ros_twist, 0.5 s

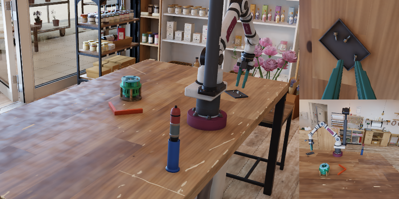R -3 -434 64, 13 2 -99, -99 -2 -13, 22. Camera -580 1514 665, 47 -82 -33, -86 -51 3

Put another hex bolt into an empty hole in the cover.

twist: {linear: {x: -0.017, y: -0.011, z: -0.024}, angular: {x: 0.00, y: 0.03, z: -0.10}}
gripper: {position: 0.022}
